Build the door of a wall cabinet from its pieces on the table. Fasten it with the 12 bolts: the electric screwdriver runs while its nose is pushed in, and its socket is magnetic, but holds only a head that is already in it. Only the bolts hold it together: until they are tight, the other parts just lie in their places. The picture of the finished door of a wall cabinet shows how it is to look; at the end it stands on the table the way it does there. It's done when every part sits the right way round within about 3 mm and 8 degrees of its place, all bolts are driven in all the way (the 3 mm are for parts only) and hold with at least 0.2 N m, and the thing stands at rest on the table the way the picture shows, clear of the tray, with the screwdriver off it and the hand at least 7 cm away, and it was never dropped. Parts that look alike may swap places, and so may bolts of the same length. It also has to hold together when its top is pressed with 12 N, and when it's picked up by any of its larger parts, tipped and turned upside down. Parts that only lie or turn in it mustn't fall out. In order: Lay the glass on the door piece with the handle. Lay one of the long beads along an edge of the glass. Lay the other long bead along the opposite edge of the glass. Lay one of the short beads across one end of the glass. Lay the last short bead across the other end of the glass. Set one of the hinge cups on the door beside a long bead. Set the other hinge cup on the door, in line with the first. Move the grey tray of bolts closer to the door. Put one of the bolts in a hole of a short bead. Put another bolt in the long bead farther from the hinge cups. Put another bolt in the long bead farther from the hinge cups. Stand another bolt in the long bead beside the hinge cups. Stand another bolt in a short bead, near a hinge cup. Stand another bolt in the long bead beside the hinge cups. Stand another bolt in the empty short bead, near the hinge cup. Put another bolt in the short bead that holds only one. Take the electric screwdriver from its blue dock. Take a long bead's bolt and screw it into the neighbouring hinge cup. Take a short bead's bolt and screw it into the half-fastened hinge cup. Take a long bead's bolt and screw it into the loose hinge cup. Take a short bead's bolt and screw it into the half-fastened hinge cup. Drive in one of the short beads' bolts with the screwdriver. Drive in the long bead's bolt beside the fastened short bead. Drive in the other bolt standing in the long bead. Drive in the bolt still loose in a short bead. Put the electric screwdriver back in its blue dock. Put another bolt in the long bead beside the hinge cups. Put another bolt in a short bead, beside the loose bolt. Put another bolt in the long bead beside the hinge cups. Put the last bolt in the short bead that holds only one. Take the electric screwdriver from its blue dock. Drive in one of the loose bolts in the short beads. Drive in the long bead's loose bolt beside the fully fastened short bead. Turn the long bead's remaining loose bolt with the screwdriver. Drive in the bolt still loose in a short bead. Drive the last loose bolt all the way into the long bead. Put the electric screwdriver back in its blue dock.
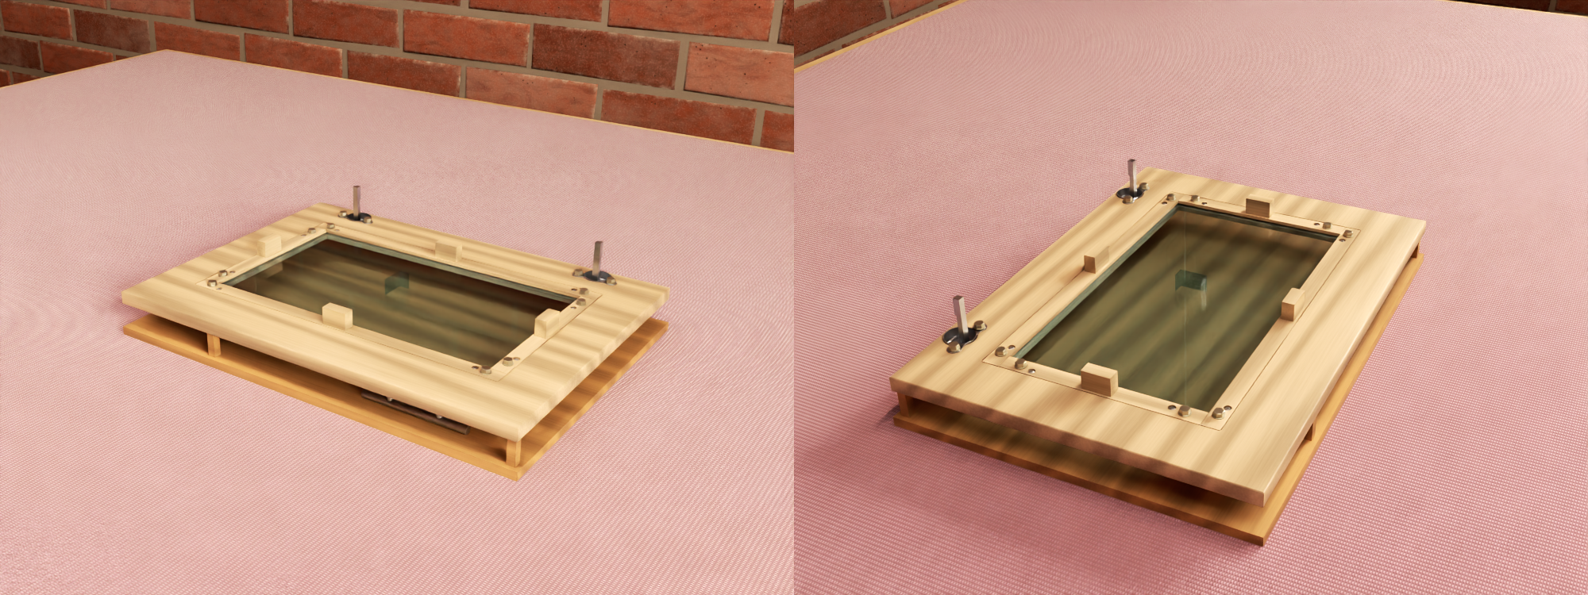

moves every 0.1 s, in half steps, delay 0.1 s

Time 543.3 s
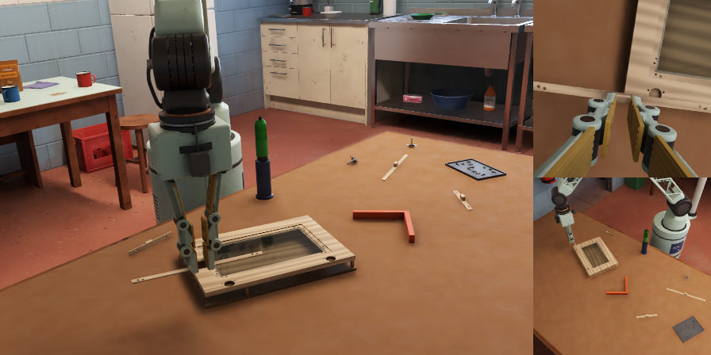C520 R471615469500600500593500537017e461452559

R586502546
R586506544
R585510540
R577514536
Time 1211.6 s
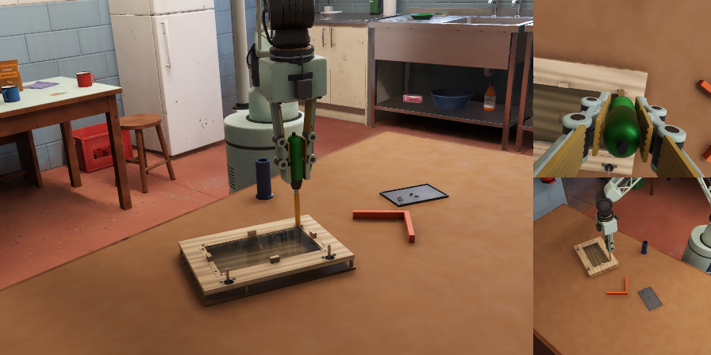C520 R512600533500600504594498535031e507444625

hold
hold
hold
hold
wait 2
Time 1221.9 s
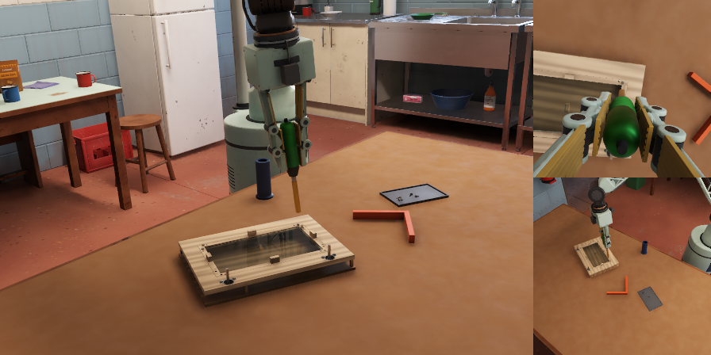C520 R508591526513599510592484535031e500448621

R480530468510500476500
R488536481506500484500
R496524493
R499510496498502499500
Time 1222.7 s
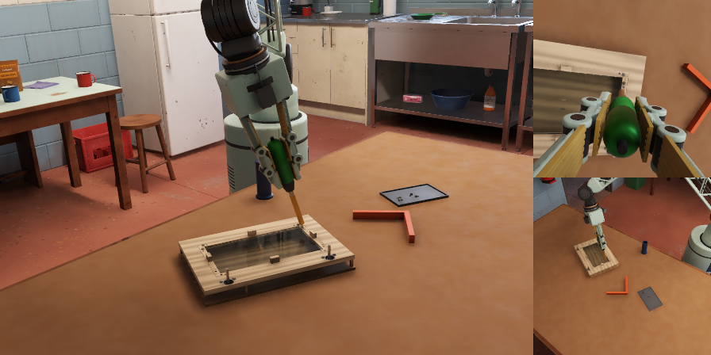C520 R505597522526596515590471534031e492456612

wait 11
R499498504
R496500509
R496500516
R499502517
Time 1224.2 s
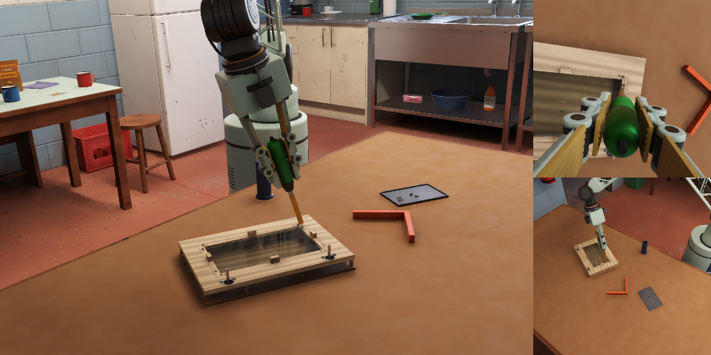C520 R505598523526595515590471534031e492455613

R500502515
R499504511
R500504506
R501504502
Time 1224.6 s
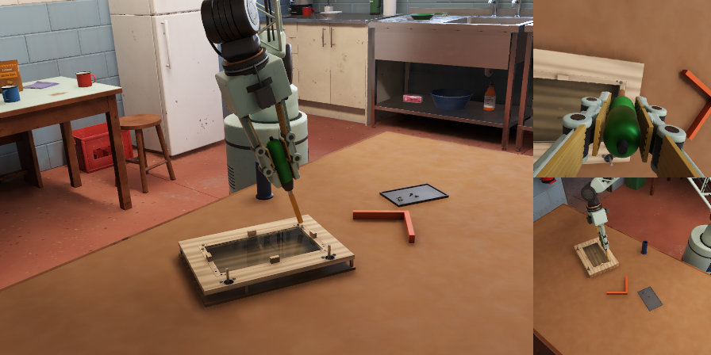C520 R505599526526596514590471534031e492454614

R502504501
R502504501
R502504499
hold
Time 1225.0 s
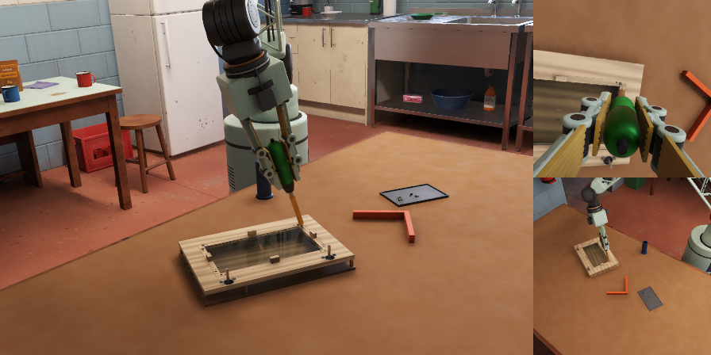C520 R505600526526596515590471534031e492455613

R500502500
hold
hold
hold
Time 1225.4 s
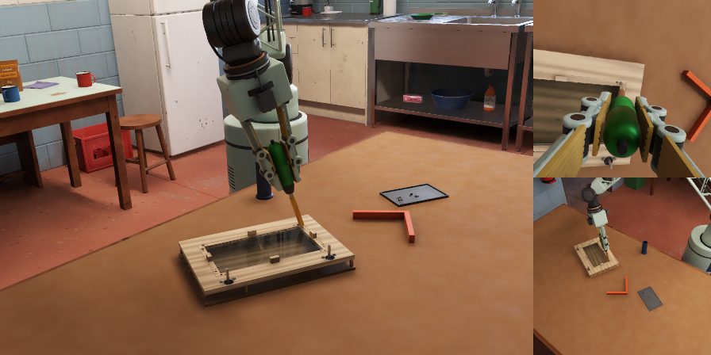C520 R505600526526596515590471534031e492455613

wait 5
R500500500
R500502500
R498504501
hold
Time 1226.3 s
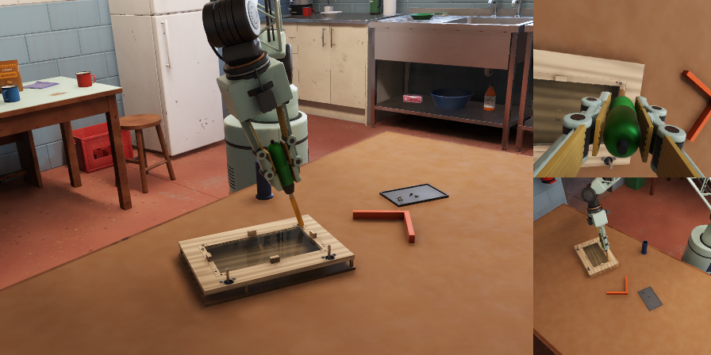C520 R505600526526595515589471534031e492455613

hold
hold
R501502502
R503502503
R505500503
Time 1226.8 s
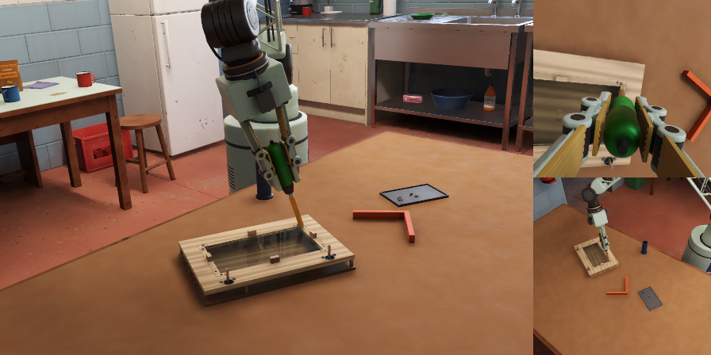C520 R505600526526595514589471534031e492455613

hold
hold
hold
hold
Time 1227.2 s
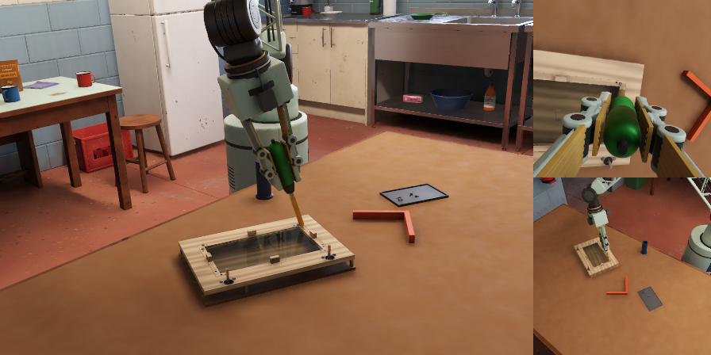C520 R506600526525596514590471534031e493454614

hold
hold
R507500502499500504500
R514498504497500511500
R523496508493500519500
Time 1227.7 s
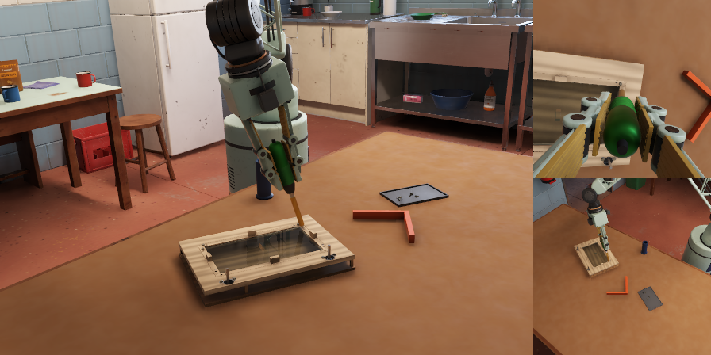C520 R506600527524596514590473534031e493454614

R528496511492500521500
R531496514490498524500
R531500512490500524500
R524500510493500519500
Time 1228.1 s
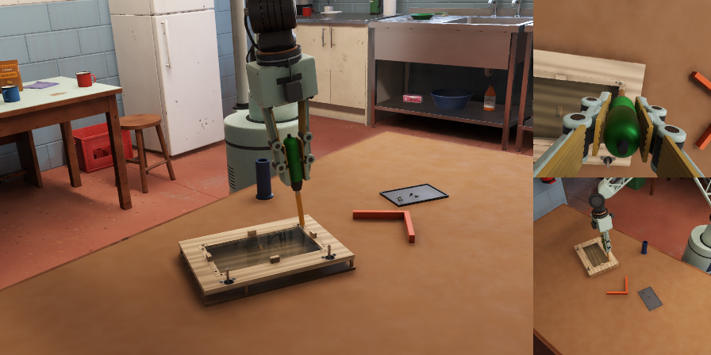C520 R512599529508599507593490535031e503448620

R514504506497500511500
R505506503
R500508500
R498510499
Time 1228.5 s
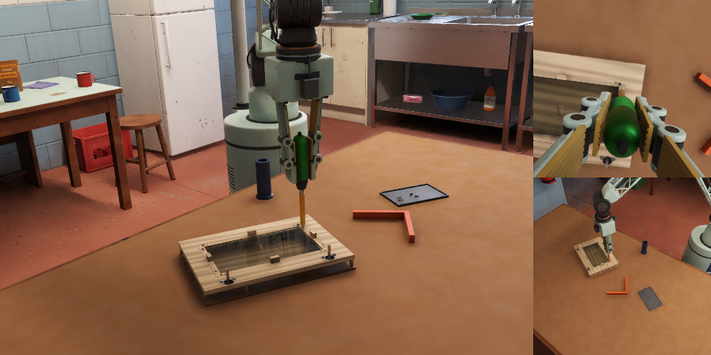C520 R515600530501600505594498535031e508446623

R498510499
hold
R497508503
R502508499
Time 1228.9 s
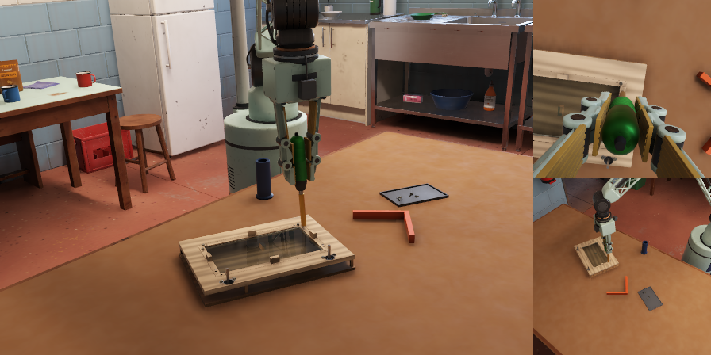C520 R514600530500600504594499535031e508446623

R502508501
hold
hold
R500508500498500499500
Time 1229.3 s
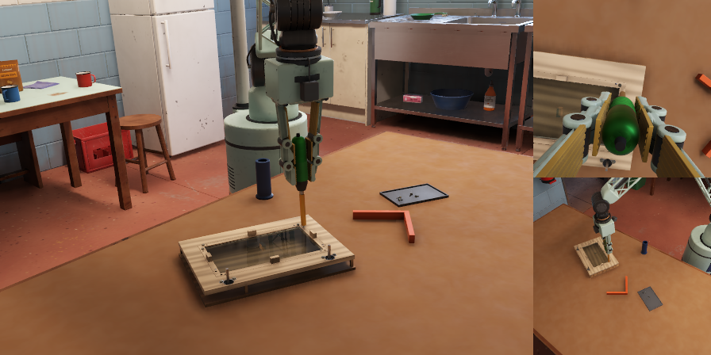C520 R514600530500600506594498535031e509447622

R502508499
hold
R501508496
hold
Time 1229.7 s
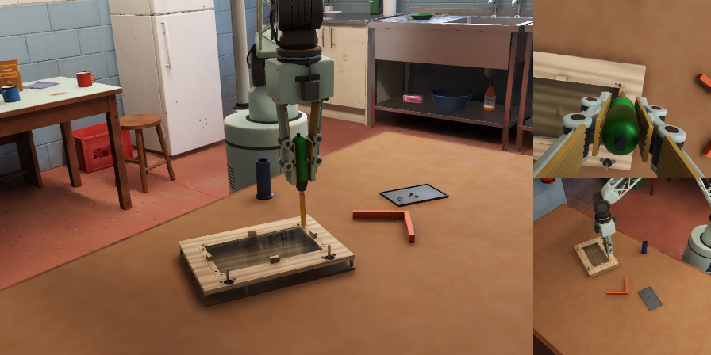C520 R515600530499600505594499535031e509447622

hold
R501510498
hold
hold
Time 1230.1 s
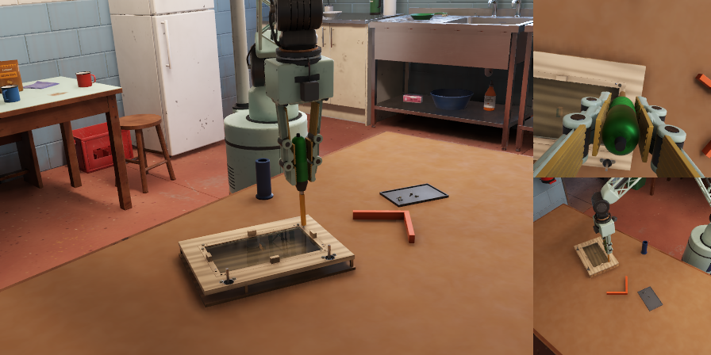C520 R515600530499600506594499535031e509447622

hold
hold
R501512498
hold
R499514498
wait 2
R501514498
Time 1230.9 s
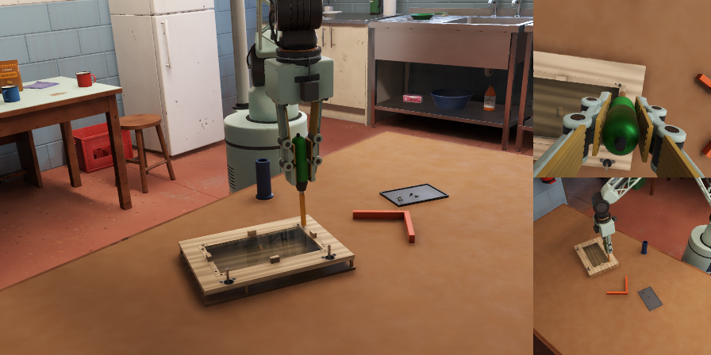C520 R514600530500600505594498535031e509447622

hold
hold
hold
hold
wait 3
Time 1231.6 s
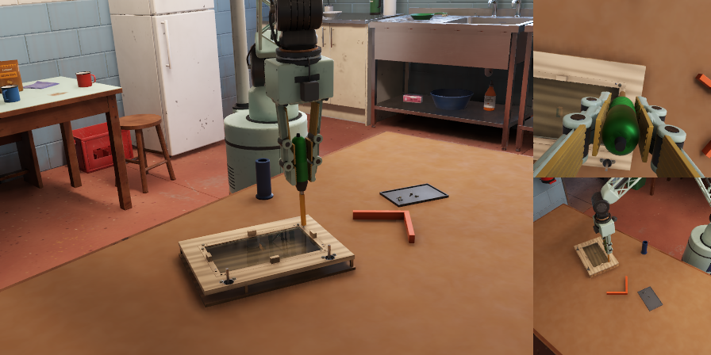C520 R515600530500600505594498535031e509447622

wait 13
R499512498
R499508498
R500504500
R502504499
R503504497
R503504495
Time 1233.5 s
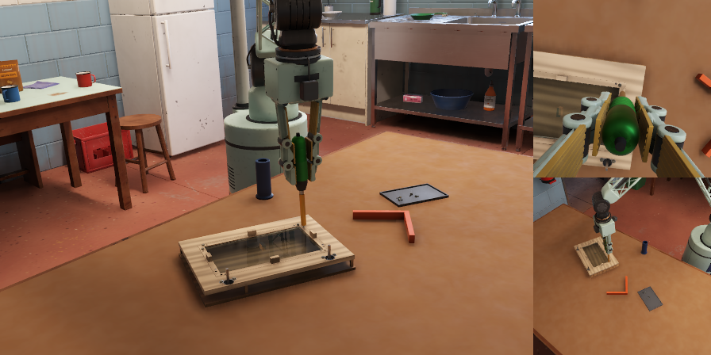C520 R515600530500600505594499535031e509446623

R500504494
hold
R499506496
R497506497
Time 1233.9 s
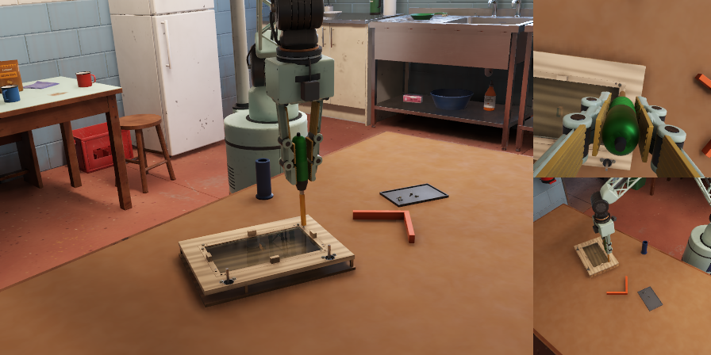C520 R515600530500600506594498535031e509447622

R498506499
hold
R500506500
hold
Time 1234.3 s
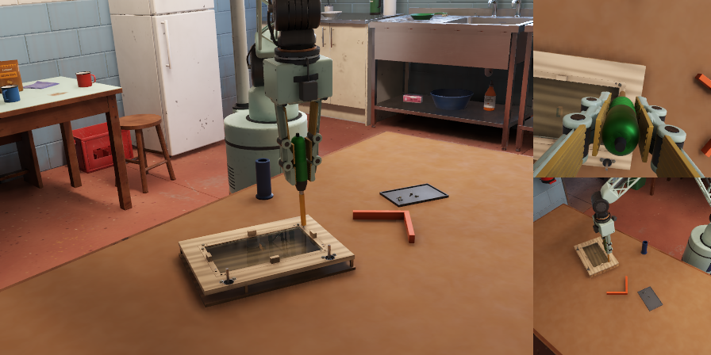C520 R514600530500600505594498535031e508447622

R501508498
hold
R501506498
hold
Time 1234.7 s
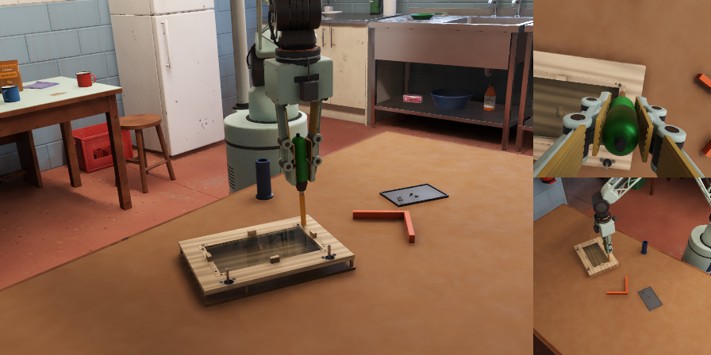C520 R515600530500600506594498535031e509447622

R500508500
hold
hold
hold
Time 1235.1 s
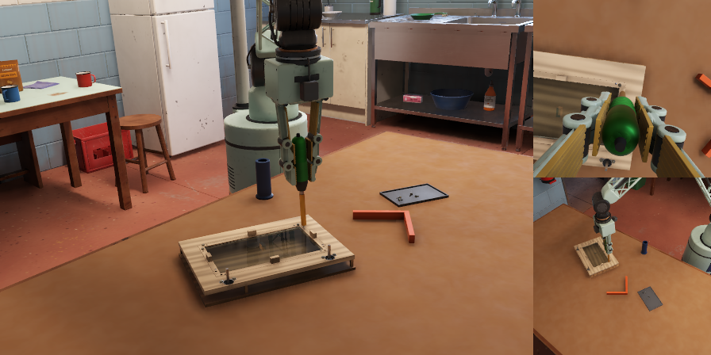C520 R515600530500600505594498535031e509447622

R501508496
hold
R501510498
hold
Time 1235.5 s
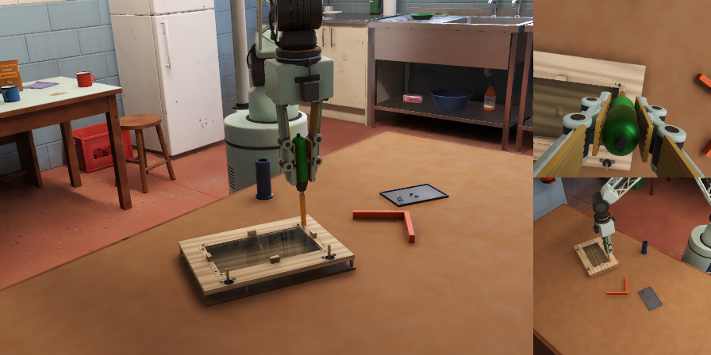C520 R515600530500600506594498535031e509447622

hold
hold
R501512496
hold
